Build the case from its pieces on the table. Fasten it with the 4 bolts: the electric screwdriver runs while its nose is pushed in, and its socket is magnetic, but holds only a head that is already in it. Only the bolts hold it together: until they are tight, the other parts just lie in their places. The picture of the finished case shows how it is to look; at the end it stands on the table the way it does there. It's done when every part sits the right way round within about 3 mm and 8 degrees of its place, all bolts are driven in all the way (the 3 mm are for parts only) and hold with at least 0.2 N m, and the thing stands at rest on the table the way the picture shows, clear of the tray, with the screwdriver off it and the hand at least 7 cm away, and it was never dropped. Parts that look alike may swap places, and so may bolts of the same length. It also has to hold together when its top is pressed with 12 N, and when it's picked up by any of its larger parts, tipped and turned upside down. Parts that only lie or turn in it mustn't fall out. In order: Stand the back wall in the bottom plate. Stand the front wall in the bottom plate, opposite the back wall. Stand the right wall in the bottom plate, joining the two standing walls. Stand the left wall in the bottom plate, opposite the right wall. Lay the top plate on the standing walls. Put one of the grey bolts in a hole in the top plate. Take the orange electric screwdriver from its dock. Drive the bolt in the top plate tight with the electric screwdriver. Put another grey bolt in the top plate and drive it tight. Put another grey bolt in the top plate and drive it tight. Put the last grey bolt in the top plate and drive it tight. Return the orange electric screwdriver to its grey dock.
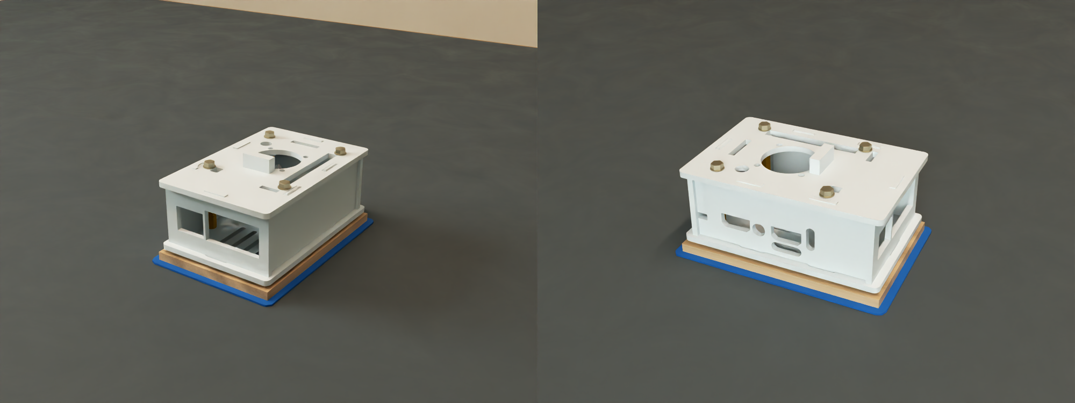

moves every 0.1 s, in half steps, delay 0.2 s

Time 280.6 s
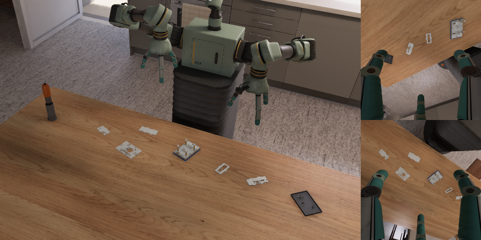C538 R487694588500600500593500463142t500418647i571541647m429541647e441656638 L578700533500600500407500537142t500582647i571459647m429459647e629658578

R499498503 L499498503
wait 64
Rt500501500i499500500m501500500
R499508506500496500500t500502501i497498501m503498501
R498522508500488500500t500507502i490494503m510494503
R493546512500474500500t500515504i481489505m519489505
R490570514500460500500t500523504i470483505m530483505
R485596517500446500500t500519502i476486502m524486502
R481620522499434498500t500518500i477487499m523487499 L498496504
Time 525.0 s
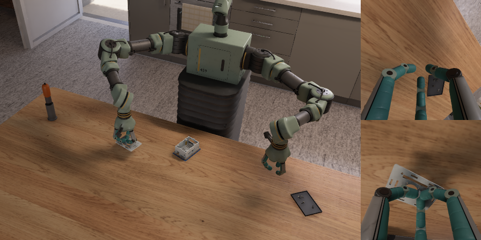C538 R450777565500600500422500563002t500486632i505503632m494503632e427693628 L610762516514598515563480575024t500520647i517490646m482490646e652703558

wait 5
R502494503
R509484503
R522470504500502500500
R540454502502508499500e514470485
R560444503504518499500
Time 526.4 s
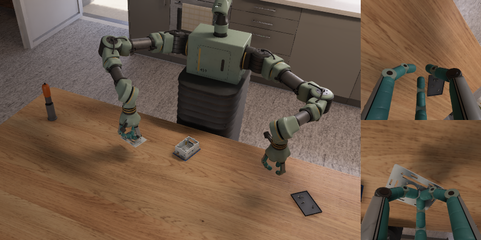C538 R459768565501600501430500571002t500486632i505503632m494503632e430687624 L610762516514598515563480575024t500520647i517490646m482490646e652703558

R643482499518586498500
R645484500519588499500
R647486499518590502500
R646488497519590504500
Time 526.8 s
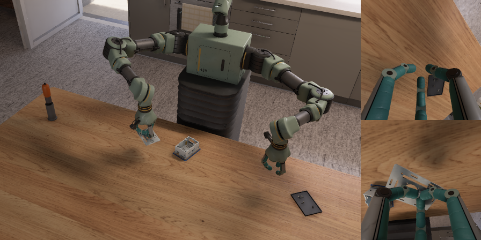C538 R479764564504600508462494592002t500486632i505503632m494503632e439687614 L610762516514598515563480575024t500520647i517490646m482490646e652703558

R645490500521590505500
R644490498521590505500
R645488503522590507500
R643490504523586509500
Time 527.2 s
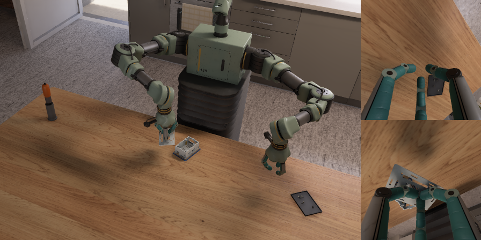C538 R502763564508599515508484598002t500486632i505503632m494503632e451689603 L610762516514598515563480575024t500520647i517490646m482490646e652703558

R636494504520576508500
R622500501517562508500
R598506501512544507500
R573508501507526503500
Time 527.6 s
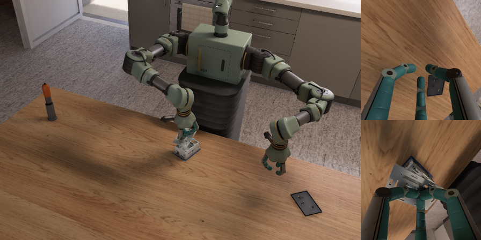C538 R523762564512597522549475583002t500486632i505503632m494503632e464692594 L610762516514598515563480575024t500520647i517490646m482490646e652703558

R548510503
R530508501502506499500
hold
R507500503
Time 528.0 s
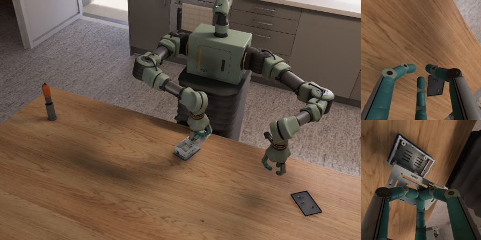C538 R535763564514596524561473574002t500486632i505503632m494503632e471695591 L610762516514598515563480575024t500520647i517490646m482490646e652703558

hold
hold
hold
hold
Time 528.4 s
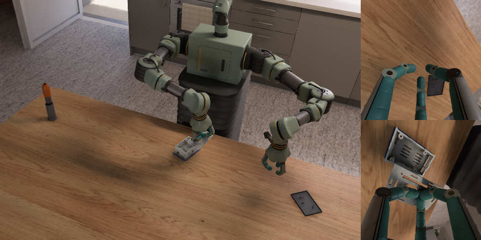C538 R536764564514596525562472573002t500486632i505503632m494503632e472695591 L610762516514598515563480575024t500520647i517490646m482490646e652703558

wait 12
R495500503
R485502506
R472508509
R457512512
R447518515
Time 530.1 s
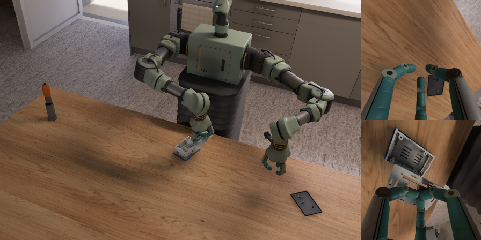C538 R535764564514596524562472573002t500486632i505503632m494503632e472695591 L610762516514598515563480575024t500520647i517490646m482490646e652703558

R439520517
R442520518
R454520514501500502500
R468518510
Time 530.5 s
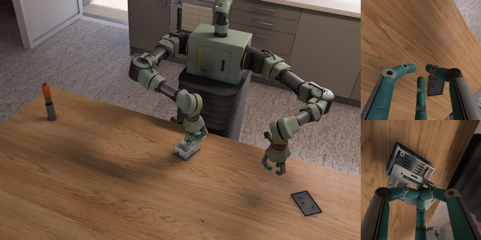C538 R527768566514596524562472573002t500486632i505503632m494503632e464697594 L610762516514598515563480575024t500520647i517490646m482490646e652703558

R482516505
R491512504
R495510503
R497508502
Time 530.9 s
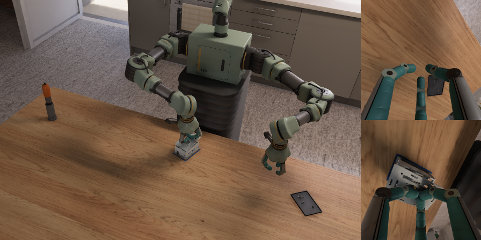C538 R523770567514596525562472573002t500486632i505503632m494503632e461698595 L610762516514598515563480575024t500520647i517490646m482490646e652703558

R498506504
R499506503
R499504503
hold
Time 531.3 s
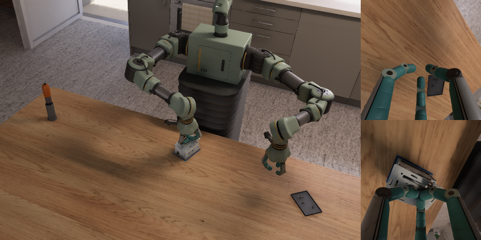C538 R522772567514596525562472573002t500486632i505503632m494503632e461699595 L610762516514598515563480575024t500520647i517490646m482490646e652703558

R501500504
hold
hold
R499498506
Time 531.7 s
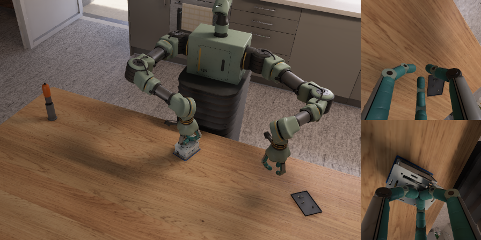C538 R523773567513596525562472573002t500486632i505503632m494503632e461699595 L610762516514598515563480575024t500520647i517490646m482490646e652703558

R499498506499502498500
R497500507
hold
R496500505499500498500
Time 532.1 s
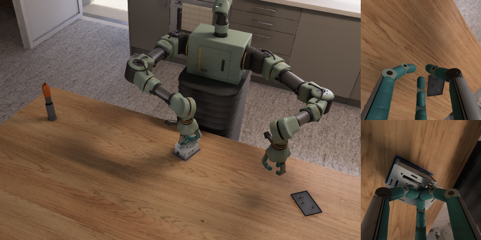C538 R523773567514596525562472573002t500486632i505503632m494503632e461700596 L610762516514598515563480575024t500520647i517490646m482490646e652703558

R498500504496500498500
R498502504493500500500
R499502503489500502500
R501502502489500505500
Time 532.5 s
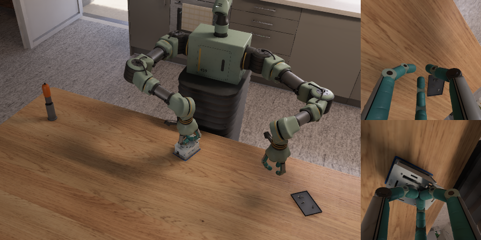C538 R522773567515596523562473573002t500486632i505503632m494503632e459700596 L610762516514598515563480575024t500520647i517490646m482490646e652703558

hold
R501500502
hold
hold
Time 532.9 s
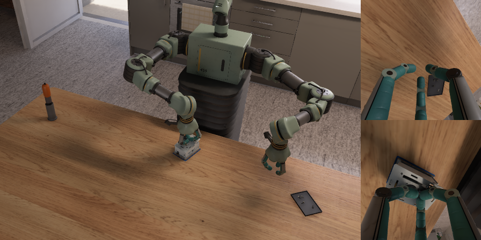C538 R523774567513597519563477574002t500486632i505503632m494503632e459700596 L610762516514598515563480575024t500520647i517490646m482490646e652703558

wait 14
R499498503498500504500
R499500503495500506500
R499502503494500509500
R499504503493500507500
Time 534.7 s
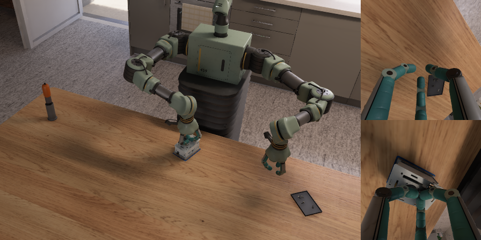C538 R523774567512598518563478574002t500486632i505503632m494503632e460699596 L610762516514598515563480575024t500520647i517490646m482490646e652703558

R499502506495500506500
R496502505495500503500
hold
R496500505497500499500
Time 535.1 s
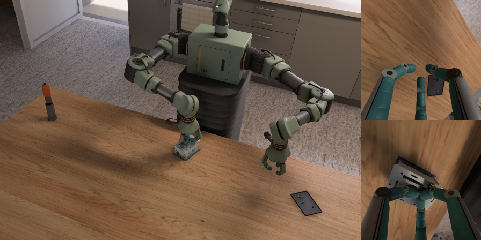C538 R523775567508598515564483575002t500486632i505503632m494503632e461699596 L610762516514598515563480575024t500520647i517490646m482490646e652703558

R498500504496500498500
R498498504494502495500
R499498503
R499498503495502493500
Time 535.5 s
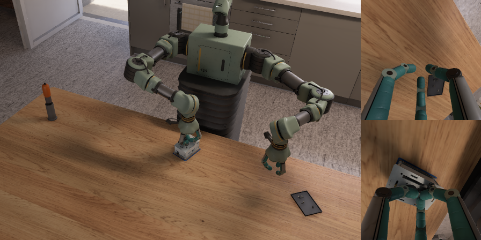C538 R522775567508599514564484575002t500486632i505503632m494503632e459699596 L610762516514598515563480575024t500520647i517490646m482490646e652703558

R502498503498500497500
hold
hold
R501498504498500501500
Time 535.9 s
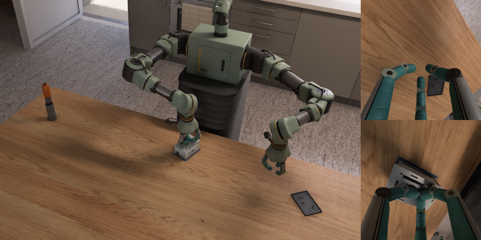C538 R522775567511599512564484575002t500486632i505503632m494503632e458700597 L610762516514598515563480575024t500520647i517490646m482490646e652703558

R501498504499500503500
R501500504498500504500
R501500504496500505500
R501500504496500505500
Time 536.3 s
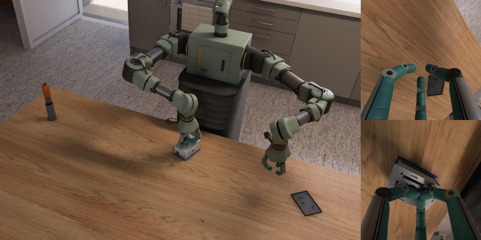C538 R523775568510599511564485575002t500486632i505503632m494503632e458699597 L610762516514598515563480575024t500520647i517490646m482490646e652703558

hold
hold
hold
hold
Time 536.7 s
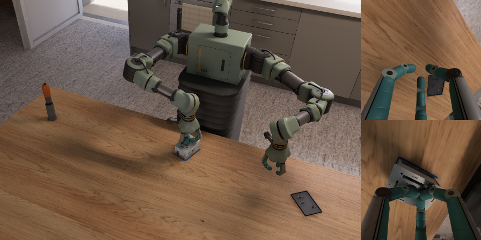C538 R523776568508599510564487576002t500486632i505503632m494503632e459699596 L610762516514598515563480575024t500520647i517490646m482490646e652703558

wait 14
R499498503498498501500
R498500504497498502500
R499500506495498503500
R501500504495502503500
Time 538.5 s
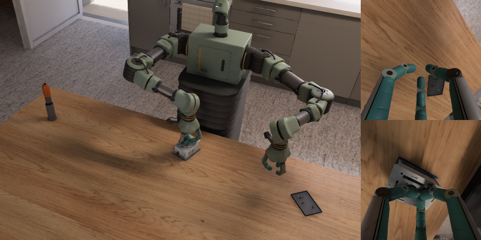C538 R523776568507599509564488576002t500486632i505503632m494503632e459699596 L610762516514598515563480575024t500520647i517490646m482490646e652703558

R502500503495506503500
R504500502
R502500503497502502500
R498502504498498501500
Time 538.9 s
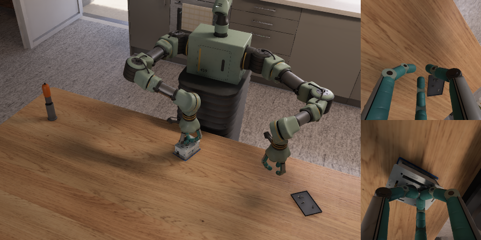C538 R523776568506600507565491575002t500486632i505503632m494503632e460698596 L610762516514598515563480575024t500520647i517490646m482490646e652703558

R495502503498494501500
R493502505498492501500
R495502503
R498500501498500501500
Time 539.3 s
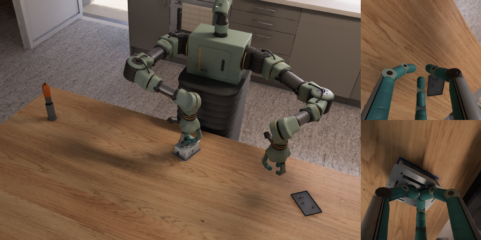C538 R523776568505600506564493576002t500486632i505503632m494503632e460698596 L610762516514598515563480575024t500520647i517490646m482490646e652703558

R500500500500506500500
R503500498500508500500
hold
R501502502498500501500
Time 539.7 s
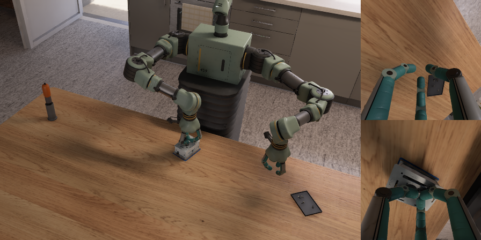C538 R523776568505600505565493576002t500486632i505503632m494503632e460698596 L610762516514598515563480575024t500520647i517490646m482490646e652703558

R498502504498496501500
R499502506
R501502504498498501500
R499502503
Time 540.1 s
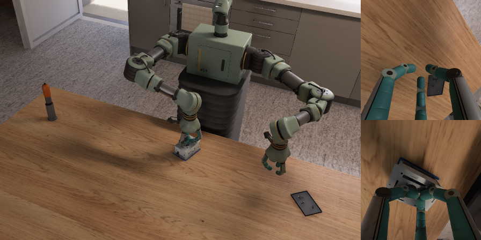C538 R523776568504600505564494576002t500486631i505503632m494503632e460698596 L610762516514598515563480575024t500520647i517490646m482490646e652703558

hold
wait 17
R498498504503500498500
R499496503507500495500
R499494503510500493500
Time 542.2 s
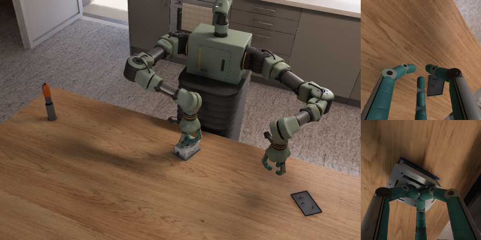C538 R523776568504600504564494576002t500486631i505503632m494503632e460698596 L610762516514598515563480575024t500520647i517490646m482490646e652703558

R499494503507500493500
R499494503505500494500
hold
R498498504500500500500
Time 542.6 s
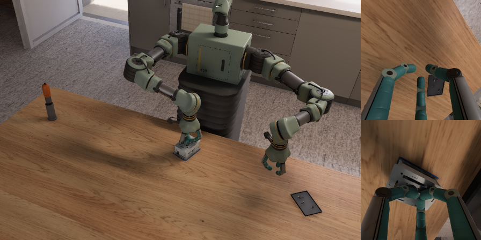C538 R523776568507599508564489576002t500486632i505503632m494503632e459699596 L610763516514598515563480575024t500520647i517490646m482490646e652703558

R499500506497498502500
R499500506496500505500
R502500503495502503500
R502500503497504502500
